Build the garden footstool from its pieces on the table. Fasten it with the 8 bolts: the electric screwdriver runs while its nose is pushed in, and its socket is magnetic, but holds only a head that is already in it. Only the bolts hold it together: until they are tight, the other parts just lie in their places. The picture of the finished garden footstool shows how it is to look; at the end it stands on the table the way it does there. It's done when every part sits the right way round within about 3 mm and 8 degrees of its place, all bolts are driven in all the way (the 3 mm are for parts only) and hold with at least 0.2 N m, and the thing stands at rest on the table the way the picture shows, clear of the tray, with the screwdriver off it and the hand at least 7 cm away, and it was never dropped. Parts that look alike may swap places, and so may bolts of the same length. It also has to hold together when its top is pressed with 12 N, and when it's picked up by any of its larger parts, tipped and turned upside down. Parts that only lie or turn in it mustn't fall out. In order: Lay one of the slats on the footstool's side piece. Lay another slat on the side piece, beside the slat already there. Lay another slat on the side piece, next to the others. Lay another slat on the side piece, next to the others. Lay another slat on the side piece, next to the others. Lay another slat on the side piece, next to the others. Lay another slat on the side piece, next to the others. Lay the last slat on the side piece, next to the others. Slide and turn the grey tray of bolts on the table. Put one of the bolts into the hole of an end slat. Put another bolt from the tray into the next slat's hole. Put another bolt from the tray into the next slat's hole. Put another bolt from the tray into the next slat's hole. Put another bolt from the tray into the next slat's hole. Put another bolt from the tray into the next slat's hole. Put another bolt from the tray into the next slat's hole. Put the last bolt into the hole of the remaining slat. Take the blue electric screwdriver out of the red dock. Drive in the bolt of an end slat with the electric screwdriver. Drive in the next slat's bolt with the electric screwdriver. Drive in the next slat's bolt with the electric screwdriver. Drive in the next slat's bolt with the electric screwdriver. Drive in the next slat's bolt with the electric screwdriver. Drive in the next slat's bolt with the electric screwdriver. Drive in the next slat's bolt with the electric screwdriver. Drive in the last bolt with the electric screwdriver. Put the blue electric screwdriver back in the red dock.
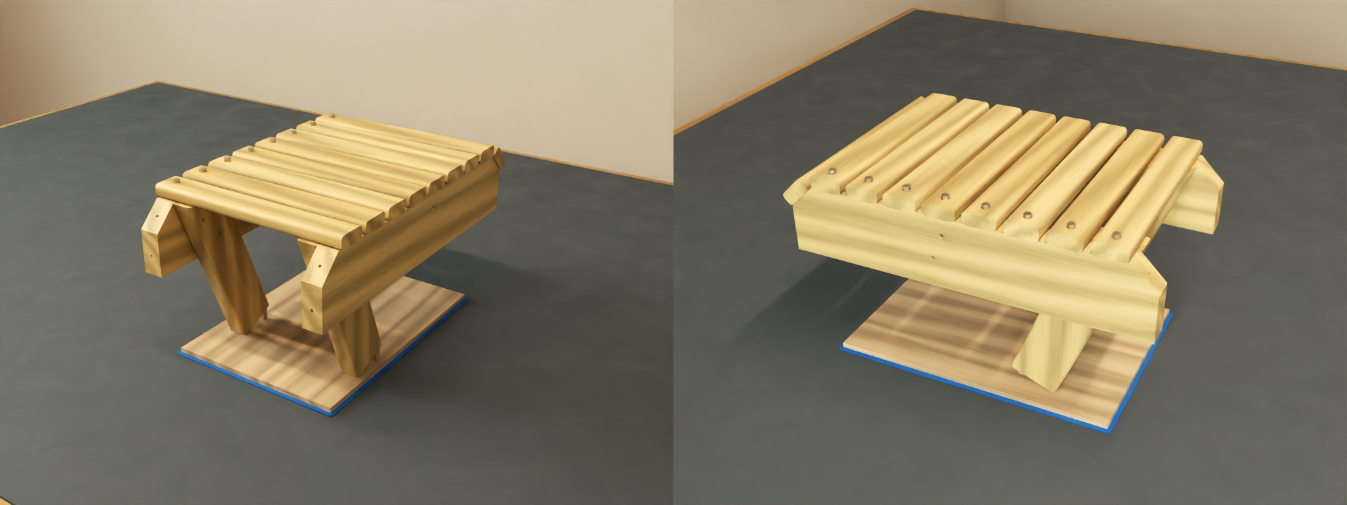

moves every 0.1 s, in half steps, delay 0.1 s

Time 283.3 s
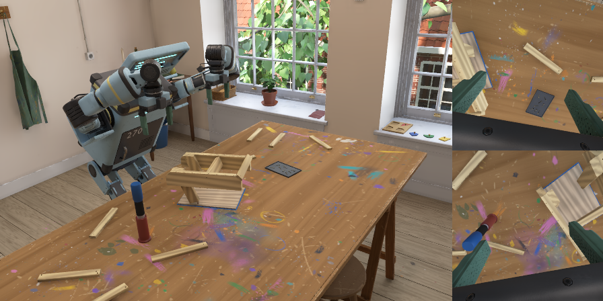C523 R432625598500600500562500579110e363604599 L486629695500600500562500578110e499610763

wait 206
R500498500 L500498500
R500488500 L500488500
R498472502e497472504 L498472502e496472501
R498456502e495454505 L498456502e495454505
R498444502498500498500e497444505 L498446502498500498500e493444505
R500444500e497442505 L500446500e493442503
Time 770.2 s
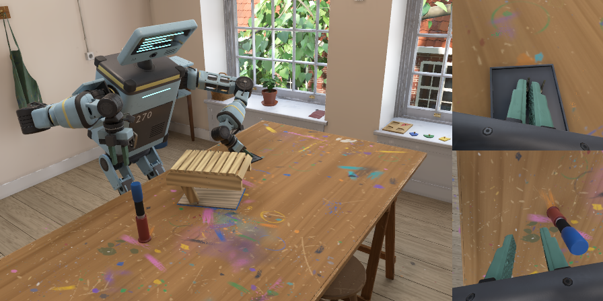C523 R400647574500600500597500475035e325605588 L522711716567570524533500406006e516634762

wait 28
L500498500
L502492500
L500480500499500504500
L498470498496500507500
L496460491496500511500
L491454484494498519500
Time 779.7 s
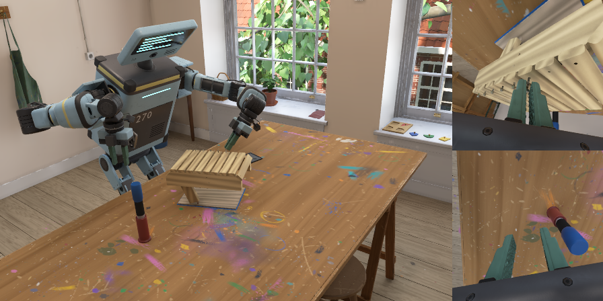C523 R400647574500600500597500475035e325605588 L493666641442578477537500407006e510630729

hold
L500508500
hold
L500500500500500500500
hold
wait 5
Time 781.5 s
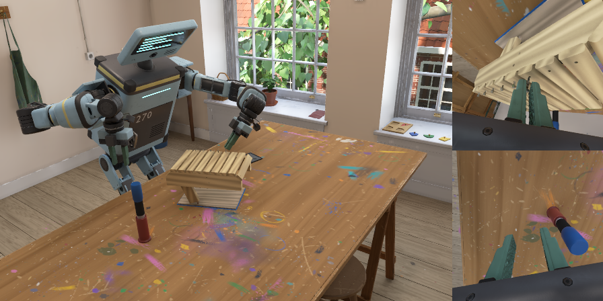C523 R400647574500600500597500475035e325605588 L493665641442578477537500407006e510630729

L500502500
L500504500
L500506500
L500506500
L500506500
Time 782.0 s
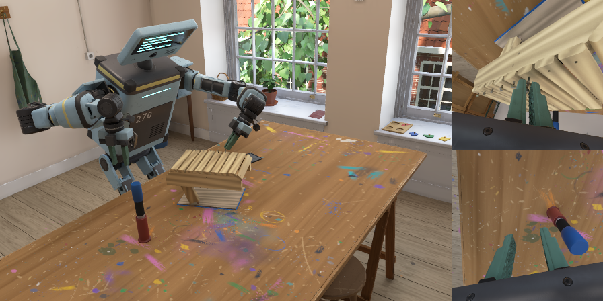C523 R400647574500600500597500475035e325605588 L493666641442578477537500407006e510630729

hold
L500508500
hold
L500500500500500500500
hold
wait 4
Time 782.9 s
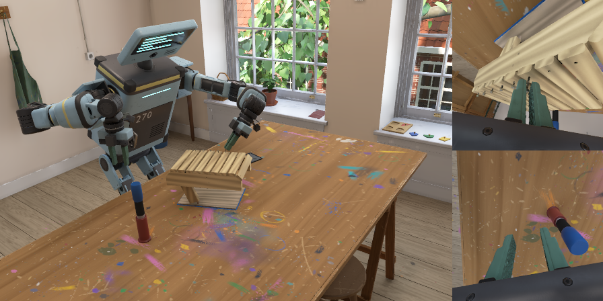C523 R400647574500600500597500475035e325605588 L493666641442578477537500407006e510630729

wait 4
L500498500502500498500
hold
L500498500
hold
hold
L500502500
hold
L500504500
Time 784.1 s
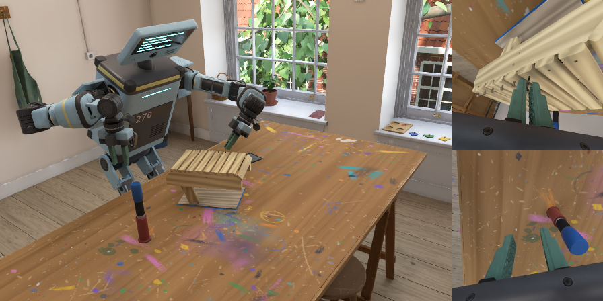C523 R400647574500600500597500475035e325605588 L493666641442579478537501407006e510630729

L500506500
hold
L498508500500500500500
hold
L500500500
hold
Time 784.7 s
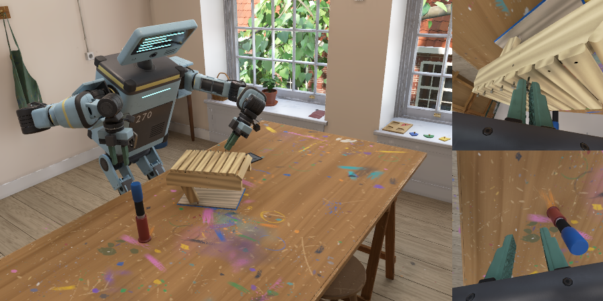C523 R400647574500600500597500475035e325605588 L493666641442578477537500407006e510630729

hold
hold
hold
hold
hold
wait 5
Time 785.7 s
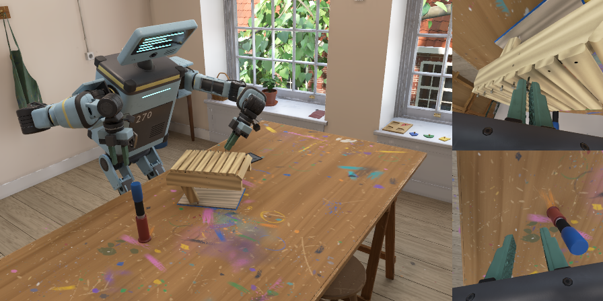C523 R400647574500600500597500475035e325605588 L493666641442578477537500407006e510630729

L500498500
L500496500
L500492500
L498490500
L498492500
L500494500
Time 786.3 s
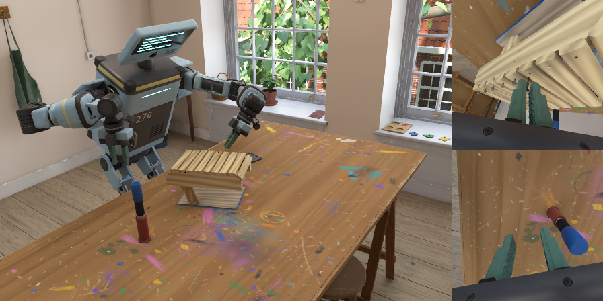C523 R400647574500600500597500475035e325605588 L492664641442578477537500407006e510629729

hold
hold
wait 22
L502502500
L502504500
L502508502
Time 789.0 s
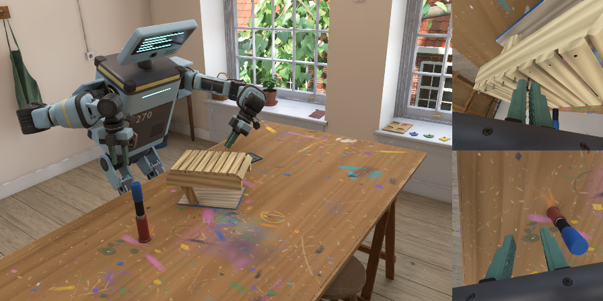C523 R400647574500600500597500475035e325605588 L493664641442578477537500407006e510629729

L502508502
L500506500
L500506498
L500506500
L500504500
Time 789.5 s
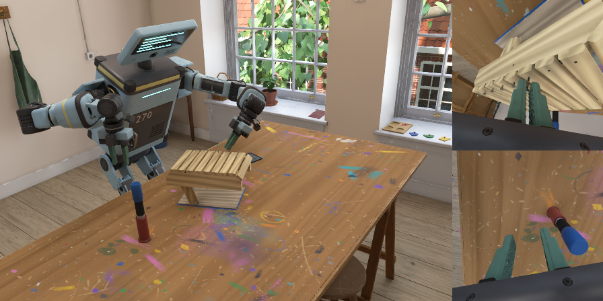C523 R400647574500600500597500475035e325605588 L493666641442578477537500407006e510630729

L500502500
L500504500
L500504500
L500504500
L500504500
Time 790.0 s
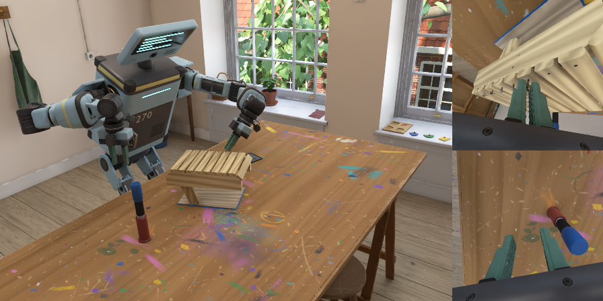C523 R400647574500600500597500475035e325605588 L493667641442578477537500407006e510630729

hold
hold
hold
hold
hold
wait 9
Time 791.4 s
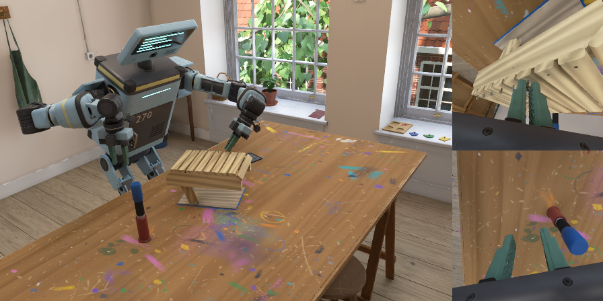C523 R400647574500600500597500475035e325605588 L493667641442578477537500407006e510630729

hold
hold
hold
hold
hold
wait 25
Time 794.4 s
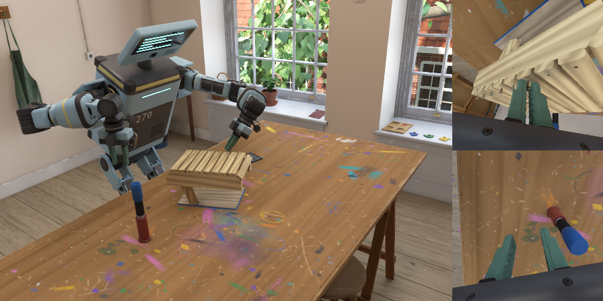C523 R400647574500600500597500475035e325605588 L493667641442578477537500407006e510630729

hold
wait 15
L500500500500500500514
L500500500500500500507
hold
hold
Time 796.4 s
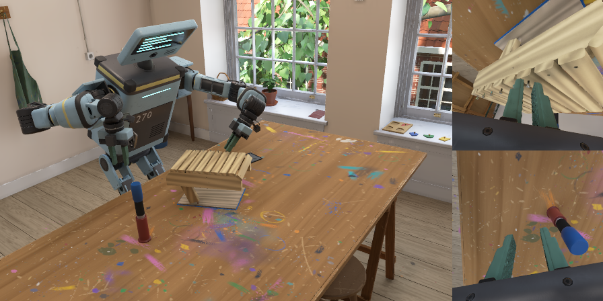C523 R400647574500600500597500475035e325605588 L493667641442578477537500407013e510630729

hold
L502494500
L505488503
L505482503498500502500
L505476503495498505500
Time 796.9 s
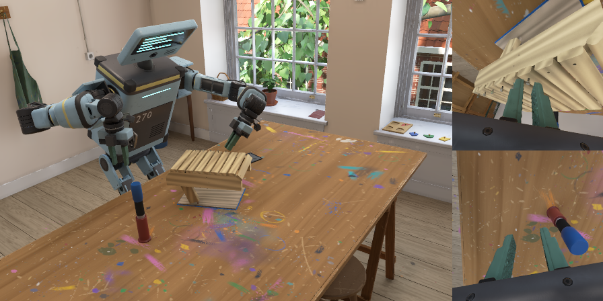C523 R400647574500600500597500475035e325605588 L494664642442578476537500407013e510629730

L501472504490496510500
L497472505483496513500
L494478507478492516500
L490480508475488522500
L490482510475486522500
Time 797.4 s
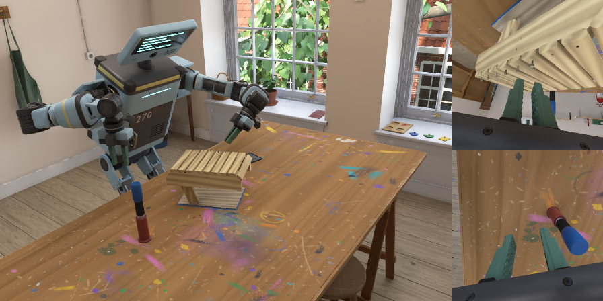C523 R400647574500600500597500475035e325605588 L493658643434564461544490411013e513634740

L492482511475486522500
L494484511476484520500
L495486513478480520500
L497486514478478520500
L499490514480476518500
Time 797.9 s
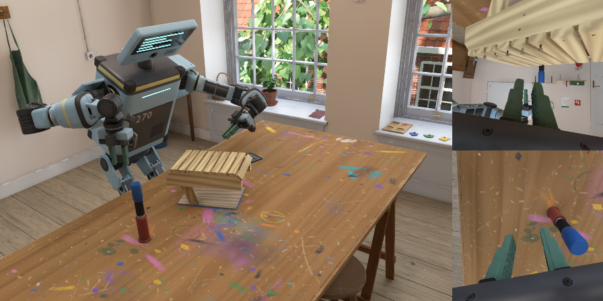C523 R400647574500600500597500475035e325605588 L491654647434540437561481423013e513645756

L501492515482474517500
L503494517483472515500
L504496519485470515500
L508498520487470514505
L511502518489470512500
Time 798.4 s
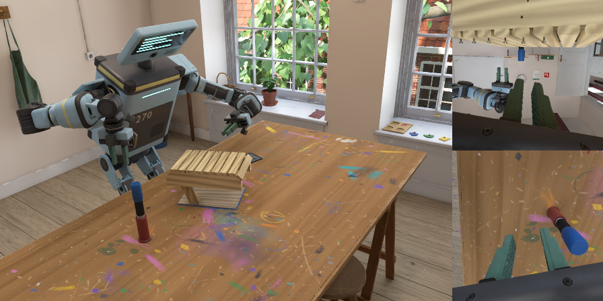C523 R400647574500600500597500475035e325605588 L493652652452519414584482449013e510652773

L510504520491468513500
L512506521493466513500
L512508521496468511505
L509506516498476508505
L506504511501484504497
